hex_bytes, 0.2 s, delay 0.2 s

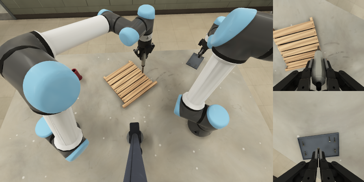R 496 769 699, -1 100 1, -69 0 -72, 2. L 45 628 563, 1 100 0, 90 -1 43, 27. Camera 844, 0 89 45, 100 0 0

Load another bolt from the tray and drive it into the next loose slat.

7B4A0C787728759A89FFF8007FF80B800800800CDA
